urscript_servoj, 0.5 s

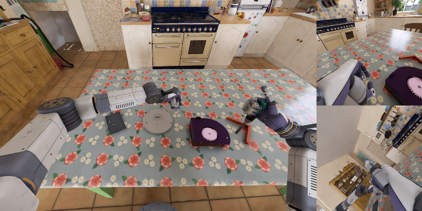R joints -5 27 33 108 126 -71 20, 425 -311 1074, -3 98 17, 98 0 19, 0, tips 67 94 79, 22 43 76, 5 40 73, -11 37 69, -28 40 69. L joints 72 19 -86 87 60 -39 63, 578 -113 897, -18 -50 -84, -93 38 -3, 5, tips 18 -33 107, 18 -61 108, 6 -44 74, -10 -40 66, -21 -39 60. Torso joints 679. Base. Camera 130 7 1391, 68 0 -73, 0 -100 1
servoj([-0.0931, 0.4709, 0.5771, 1.8824, 2.1998, -1.2323, 0.3420]) # right
rq_move(255) # right
set_thumb([0.067, 0.094, 0.079]) # right
set_index([0.022, 0.043, 0.076]) # right
set_middle([0.005, 0.040, 0.073]) # right
set_ring([-0.011, 0.037, 0.069]) # right
set_little([-0.028, 0.040, 0.069]) # right
servoj([1.2497, 0.3359, -1.5093, 1.5114, 1.0438, -0.6779, 1.0910]) # left
rq_move(242) # left
set_thumb([0.018, -0.033, 0.107]) # left
set_index([0.018, -0.061, 0.108]) # left
set_middle([0.006, -0.044, 0.074]) # left
set_ring([-0.010, -0.040, 0.066]) # left
set_little([-0.021, -0.039, 0.060]) # left
set_torso([0.679])
set_base([0.000, 0.000, 0.0000])

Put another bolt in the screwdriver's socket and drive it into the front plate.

servoj([-0.0931, 0.4737, 0.5775, 1.8845, 2.1978, -1.2321, 0.3422]) # right
set_thumb([0.064, 0.096, 0.079]) # right
set_index([0.022, 0.044, 0.072]) # right
set_middle([0.005, 0.041, 0.067]) # right
set_ring([-0.011, 0.038, 0.064]) # right
set_little([-0.028, 0.041, 0.067]) # right
servoj([1.2498, 0.3358, -1.5094, 1.5129, 1.0426, -0.6789, 1.0923]) # left
set_thumb([0.018, -0.033, 0.106]) # left
set_base([0.001, -0.049, 0.0002])
